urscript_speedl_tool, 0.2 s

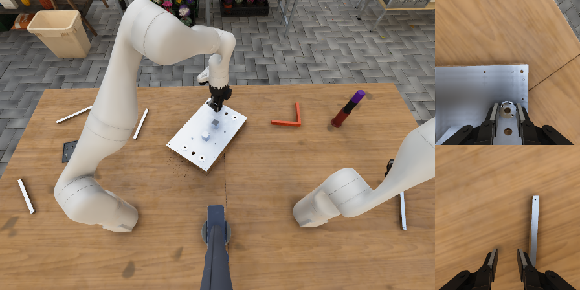R 666 749 289, 0 100 0, 94 0 -34, 32. L 4 738 614, 0 100 0, 59 0 81, 27. Camera 808, 0 87 49, 100 0 0

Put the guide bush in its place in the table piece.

speedl(in_tool([0.000, 0.000, 0.000, 0.00, 0.00, 0.00]), a=5) # right
rq_move(160) # right
speedl(in_tool([0.000, 0.000, 0.000, 0.00, 0.00, 0.00]), a=5) # left
rq_move(130) # left
